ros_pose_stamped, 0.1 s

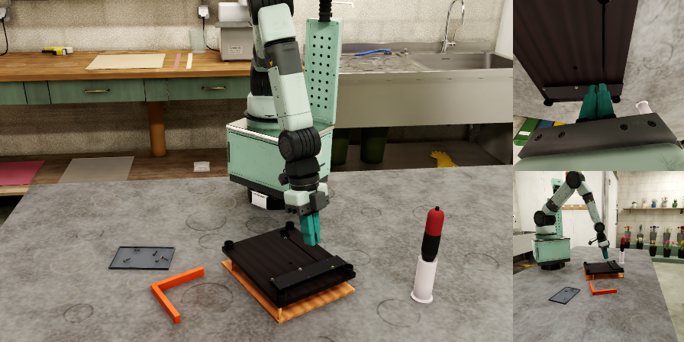R 303 323 112, 6 24 -97, -98 19 -1, 6. Camera 1141 840 712, -71 -58 -40, -63 78 0
pose: {position: {x: 0.3029, y: 0.3235, z: 0.1116}, orientation: {x: -0.631, y: 0.766, z: 0.073, w: 0.100}}
gripper: {position: 0.0060}

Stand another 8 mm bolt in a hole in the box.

pose: {position: {x: 0.2929, y: 0.3392, z: 0.1013}, orientation: {x: -0.627, y: 0.762, z: 0.094, w: 0.133}}
gripper: {position: 0.0000}
